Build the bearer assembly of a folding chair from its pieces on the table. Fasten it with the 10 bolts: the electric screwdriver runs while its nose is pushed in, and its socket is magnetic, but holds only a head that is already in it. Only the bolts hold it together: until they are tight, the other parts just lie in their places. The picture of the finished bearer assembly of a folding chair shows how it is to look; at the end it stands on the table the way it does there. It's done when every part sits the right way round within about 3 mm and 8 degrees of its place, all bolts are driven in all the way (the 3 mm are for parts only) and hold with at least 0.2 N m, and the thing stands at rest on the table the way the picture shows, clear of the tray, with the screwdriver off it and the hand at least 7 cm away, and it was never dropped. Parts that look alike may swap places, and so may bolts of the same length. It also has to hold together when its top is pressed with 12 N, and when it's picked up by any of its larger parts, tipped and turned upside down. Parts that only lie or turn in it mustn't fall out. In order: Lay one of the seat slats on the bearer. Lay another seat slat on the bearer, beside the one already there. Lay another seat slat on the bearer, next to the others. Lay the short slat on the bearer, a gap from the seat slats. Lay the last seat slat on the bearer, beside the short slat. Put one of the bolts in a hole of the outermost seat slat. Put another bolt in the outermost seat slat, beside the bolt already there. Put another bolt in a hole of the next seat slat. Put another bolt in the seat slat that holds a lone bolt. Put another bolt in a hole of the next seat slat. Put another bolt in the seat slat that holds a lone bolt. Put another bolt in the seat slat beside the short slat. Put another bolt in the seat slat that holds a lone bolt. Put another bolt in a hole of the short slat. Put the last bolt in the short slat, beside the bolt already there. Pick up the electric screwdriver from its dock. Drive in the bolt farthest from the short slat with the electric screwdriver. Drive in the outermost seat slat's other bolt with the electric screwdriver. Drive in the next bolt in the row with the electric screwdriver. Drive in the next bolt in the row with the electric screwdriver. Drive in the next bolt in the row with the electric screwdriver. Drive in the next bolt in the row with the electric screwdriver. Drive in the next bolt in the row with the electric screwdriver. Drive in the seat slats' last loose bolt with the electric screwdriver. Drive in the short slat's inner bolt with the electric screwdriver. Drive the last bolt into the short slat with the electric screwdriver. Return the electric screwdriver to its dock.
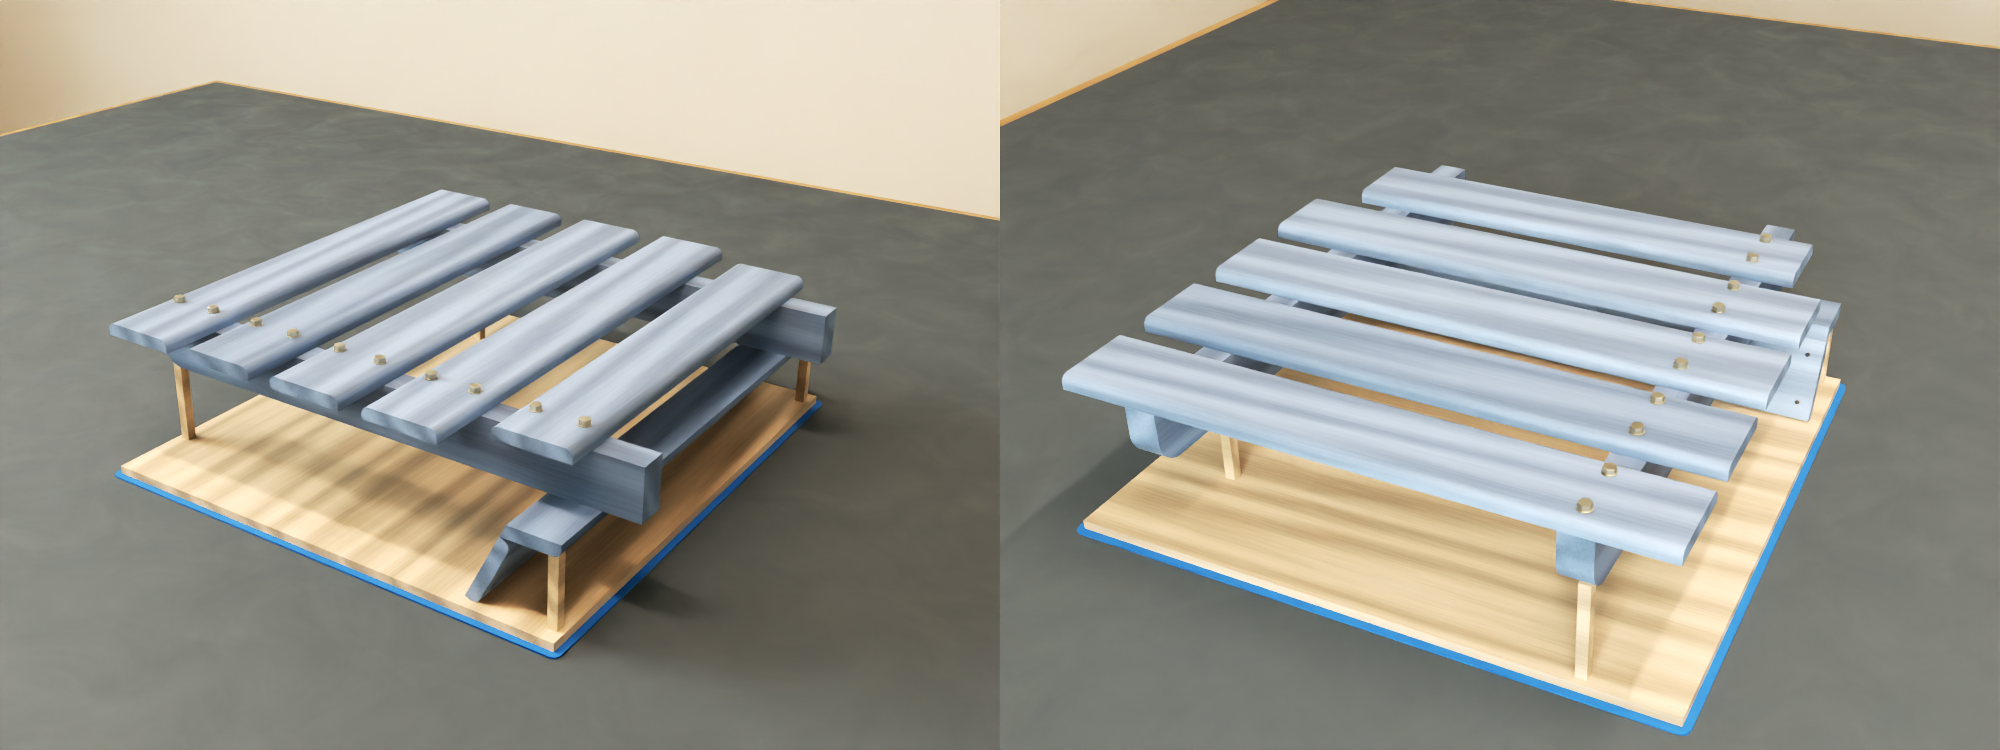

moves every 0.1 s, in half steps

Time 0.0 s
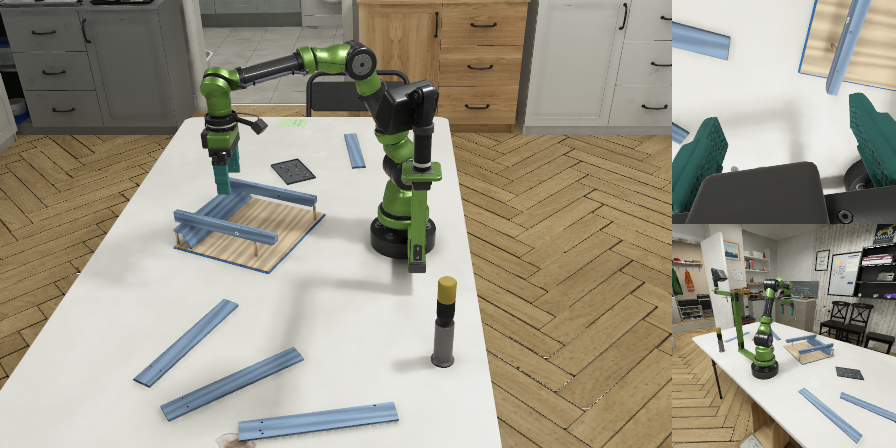C532 R432679587500600500507500600094e505620614

hold
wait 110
R497500495500502500500
R491500488500506498490
R484502473499516496500
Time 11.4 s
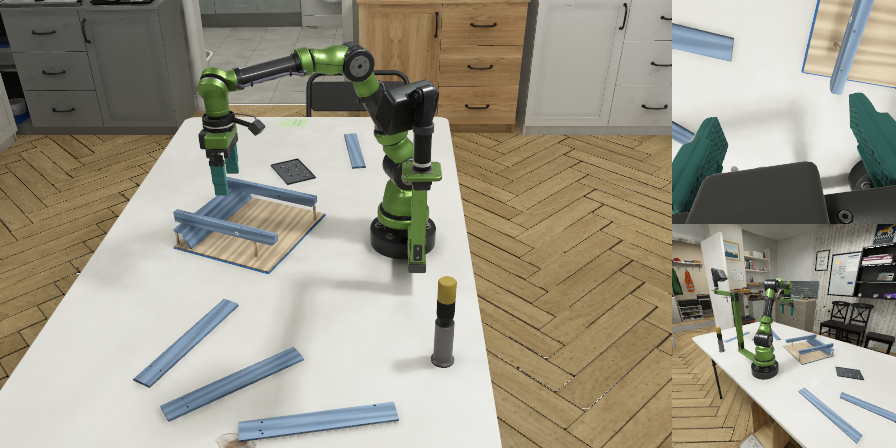C532 R430679585501600500511500599094e503620613

R474508456499528494482
R465516442498538492500
R459526431498548490480
R456534428496554489500
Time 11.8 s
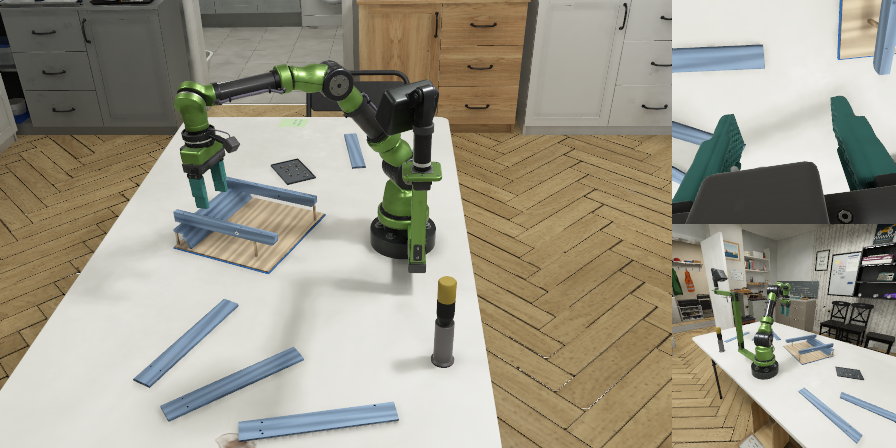C532 R424682574506600498536500593069e492628606

R458538427494556489494
R460540427492556491500
R463540424490556492500
R464542426488556492500
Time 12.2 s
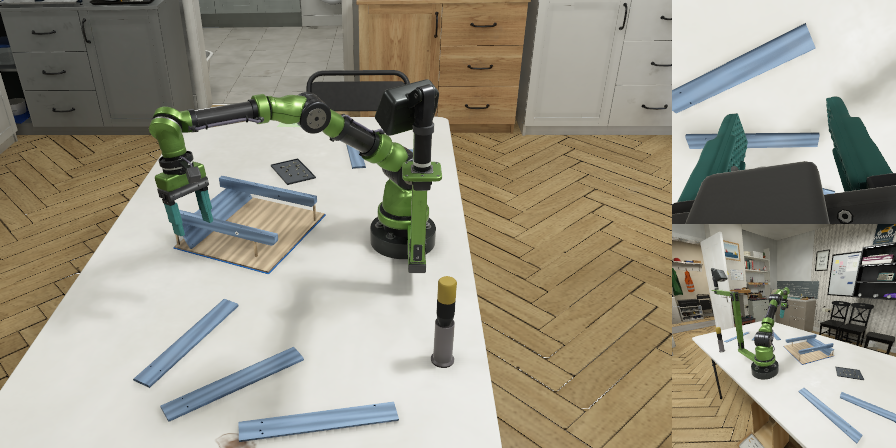C532 R415692556512599488574499567063e479643597

R466546427489556494500
R468552427489556494500
R470554427487556495500
R472556426487556497500
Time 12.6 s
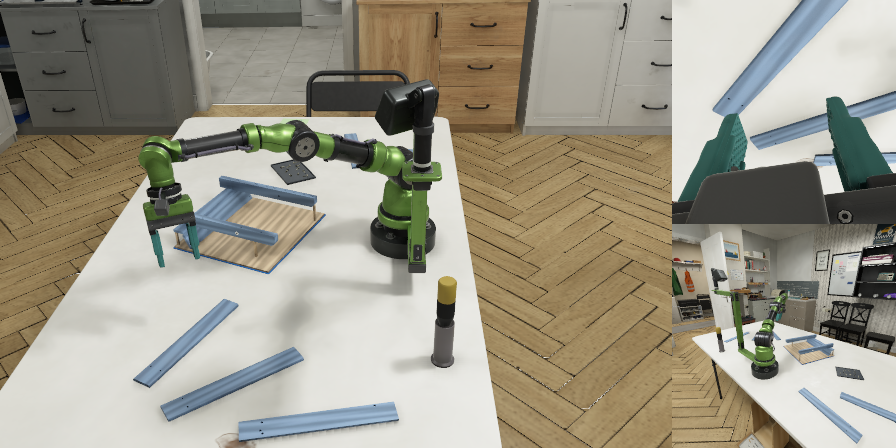C532 R409703540509597475595499531063e472657591

R473556428485556499500
R473558432486556501500
R475560432486558501500
R478566435486558503500
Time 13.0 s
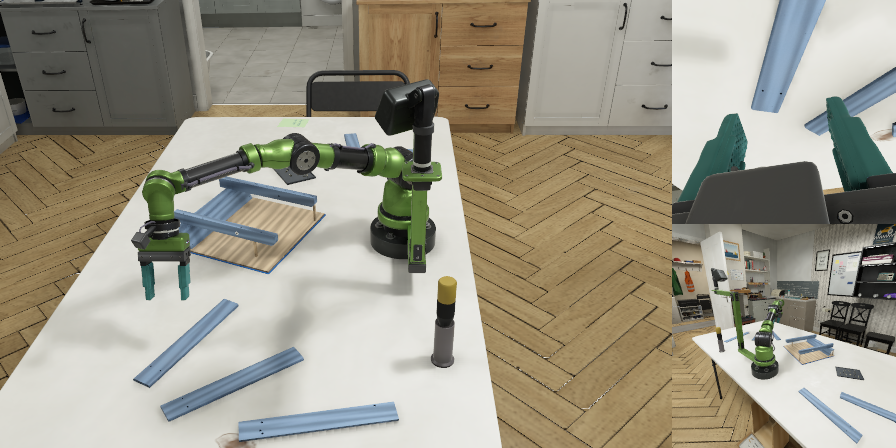C532 R404714527499594466600499495063e472662586

R483568438487556505500
R485564446487550505500
R489560455489542504500
R491550469493532504500
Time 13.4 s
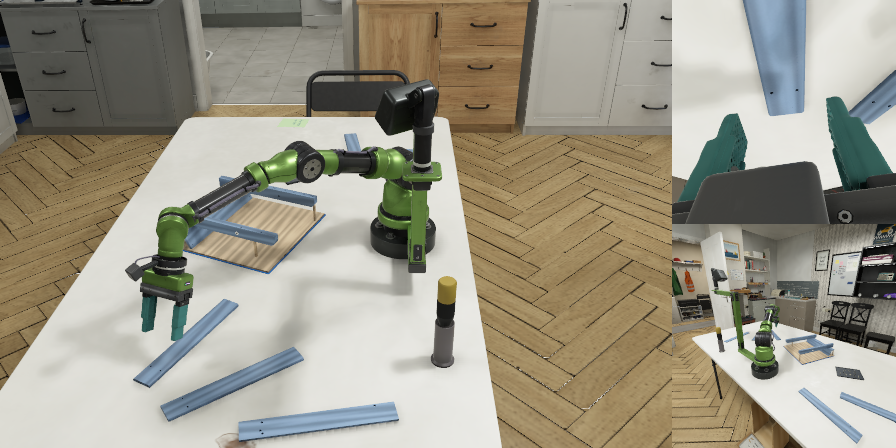C532 R401729516484591462591499459063e475664580

R494532481496520503500
R498516488498508502500
R499506494498502502500
hold
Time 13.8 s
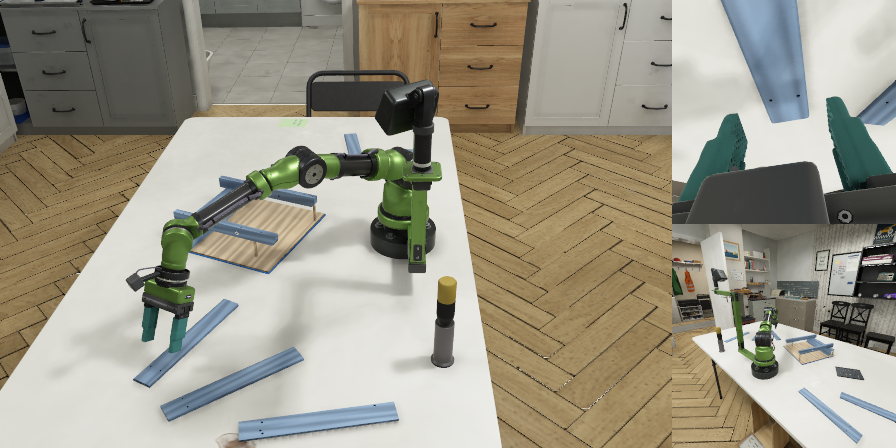C532 R401733513479590462587500451063e475666578

hold
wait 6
R500502502500500500497
R500508502
R503516504500500500506
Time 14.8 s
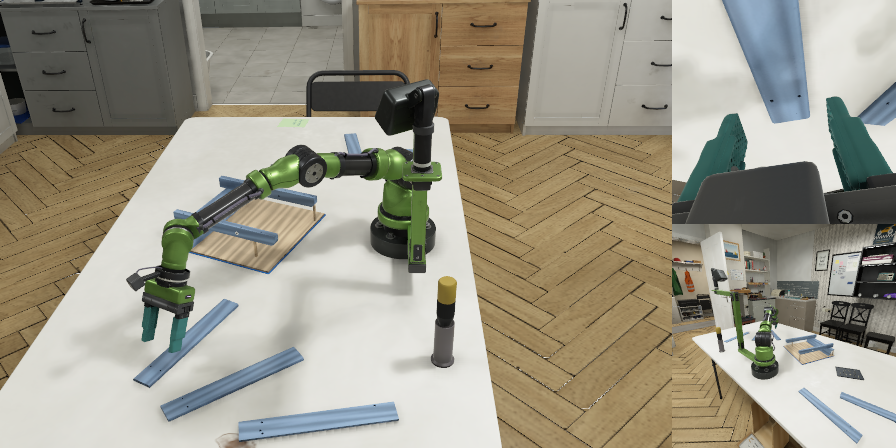C532 R401734513479590461587500451063e476666578

R504526507
R504530507
R504532507
R503528505
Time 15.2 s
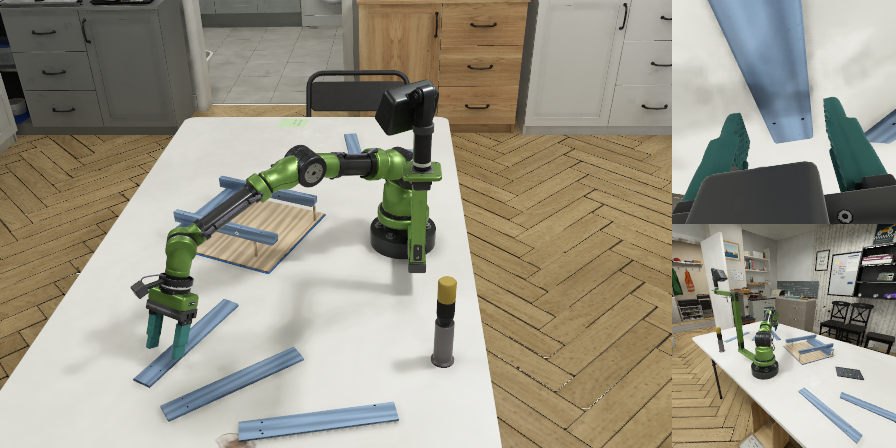C532 R401739514479590461587500451059e475666579

R501522504
R500514502
R500508500
hold
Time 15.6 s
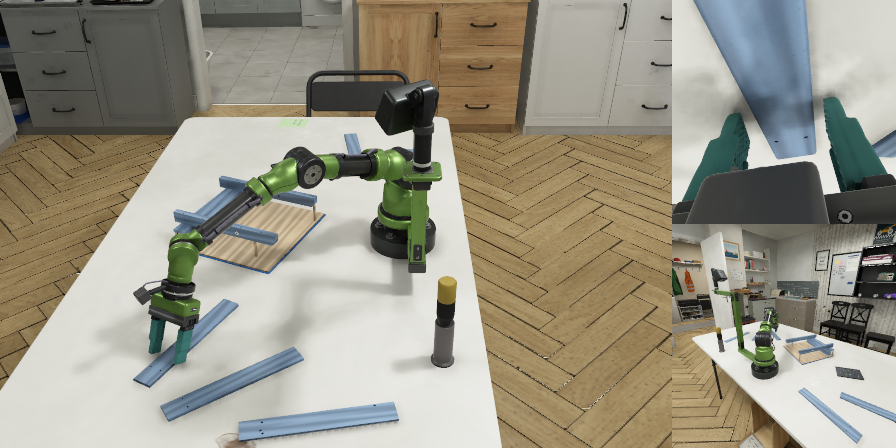C532 R402744515479590462587500451059e475667579

R500500500
R500500500500502500460
R500500500500502500460
R500500500500500500460
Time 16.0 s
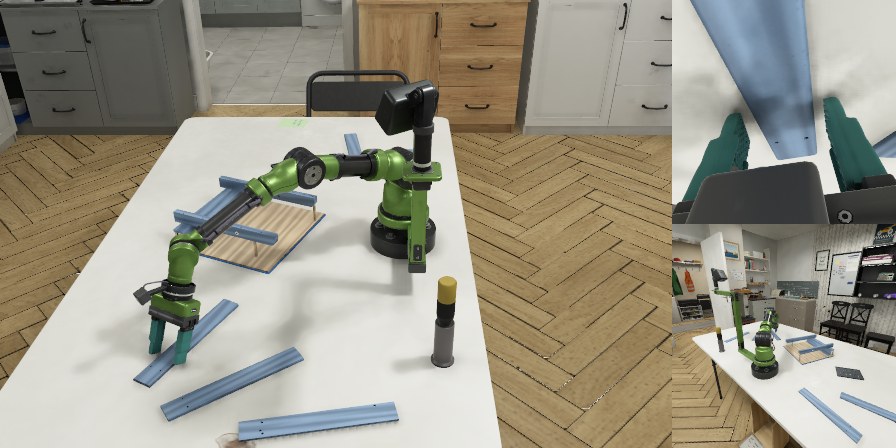C532 R402744515478590462587500451059e475667578

hold
R500500500500500500460
R500500500500500500490
R500500500500500500490
R500500500500500500490
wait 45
R500494500
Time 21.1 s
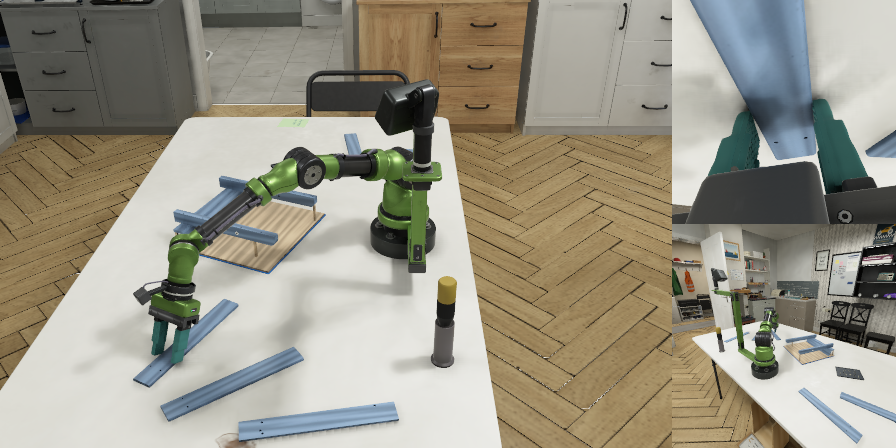C532 R402744515478590462587500451043e475667578

R500488502500498500500
R500474510500490500500
R499462523500482500500
R495454542500470500500
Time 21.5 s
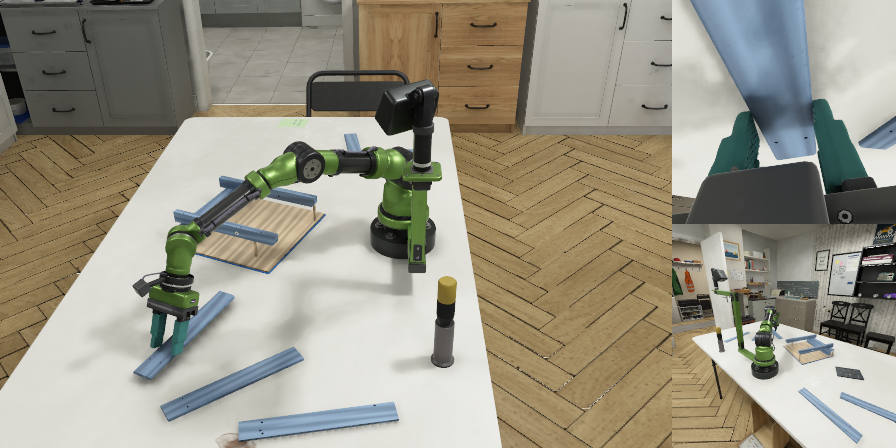C532 R401738517481590460590500457043e474664581

R490452557502456500500
R489456572502448498500
R490460580500446498500
R495464583500444500500
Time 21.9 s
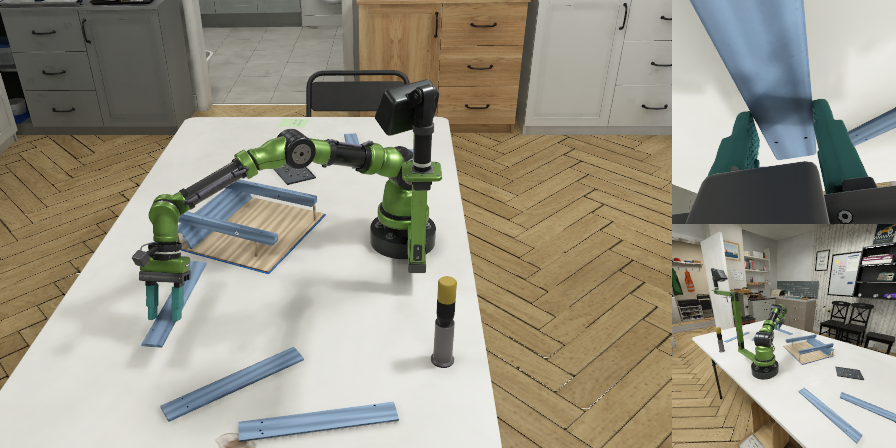C532 R399729532496590456600500491043e469661592

R502468585500442500500
R510472588500442498500
R517474590500442498500
R525474591502442500500
